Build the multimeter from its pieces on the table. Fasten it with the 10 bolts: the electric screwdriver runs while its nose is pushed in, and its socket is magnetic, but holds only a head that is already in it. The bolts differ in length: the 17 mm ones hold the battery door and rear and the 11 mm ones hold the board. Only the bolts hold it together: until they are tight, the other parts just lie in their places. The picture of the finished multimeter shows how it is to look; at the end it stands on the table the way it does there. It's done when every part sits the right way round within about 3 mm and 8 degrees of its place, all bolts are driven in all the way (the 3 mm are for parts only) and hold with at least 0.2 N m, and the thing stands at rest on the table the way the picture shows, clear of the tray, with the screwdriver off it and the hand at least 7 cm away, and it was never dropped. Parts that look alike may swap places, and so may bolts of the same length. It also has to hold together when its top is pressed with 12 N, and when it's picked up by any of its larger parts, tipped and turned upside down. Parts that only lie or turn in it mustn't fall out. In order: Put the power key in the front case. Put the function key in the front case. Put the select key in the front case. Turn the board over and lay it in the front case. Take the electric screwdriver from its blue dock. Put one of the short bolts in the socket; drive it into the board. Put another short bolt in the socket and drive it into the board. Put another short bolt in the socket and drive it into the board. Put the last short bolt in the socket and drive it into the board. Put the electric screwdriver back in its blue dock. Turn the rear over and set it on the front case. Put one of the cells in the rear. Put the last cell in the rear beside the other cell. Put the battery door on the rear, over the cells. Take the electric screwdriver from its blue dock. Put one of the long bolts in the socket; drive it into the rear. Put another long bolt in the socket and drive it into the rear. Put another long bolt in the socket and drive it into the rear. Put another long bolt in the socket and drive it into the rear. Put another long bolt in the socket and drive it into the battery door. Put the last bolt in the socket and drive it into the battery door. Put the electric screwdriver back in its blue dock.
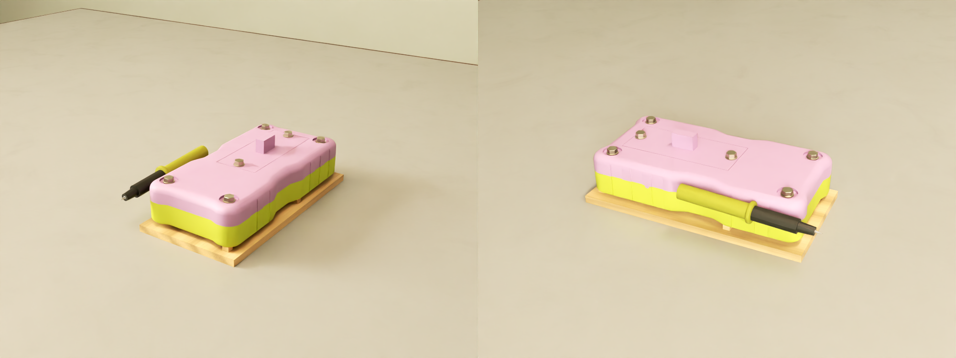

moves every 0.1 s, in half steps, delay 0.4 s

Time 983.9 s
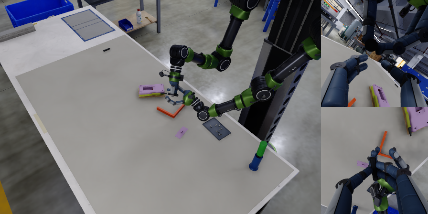C546 R522750520496600500522500598008t500487645i512511646m488512646e592736577 L515760530403478506518444581030t500524646i512477647m488477647e633727505

hold
hold
hold
hold
hold
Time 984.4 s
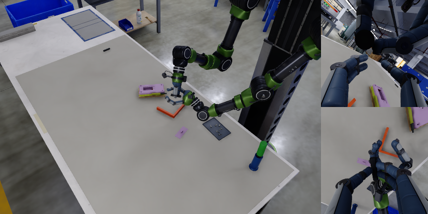C546 R524750519496600500521501598008t500487645i512511646m488512646e593736577 L515760530403479506518444581030t500524646i512477647m488477647e633727505

hold
hold
hold
hold
hold
hold
hold
hold
hold
hold
Ri500493497
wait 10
Rm500492496
hold
hold
Rm500493497
hold
hold
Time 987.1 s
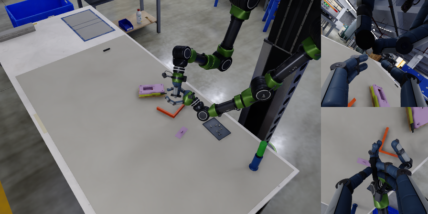C546 R524750519496600500521501598007t500487645i512511646m488512646e593736577 L515760530403479506518444581030t500524646i512477647m488477647e633727505

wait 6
L501498498
L497498498
L491500495
L484500495
L482500494
Rm500493498 L487498495
